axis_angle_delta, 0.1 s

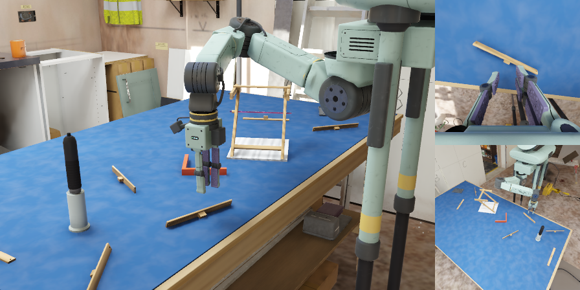R 447 289 94, -1 -1 -100, 14 -99 1, 32. Base. Camera -184 1107 529, 56 -77 -32, -81 -59 -1

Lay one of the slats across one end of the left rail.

position: 0.0 0.5 -2.5; rotation: 0.02 -0.03 -1.00 15.4; gripper: 3.3
base: 0.0 0.0 0.0
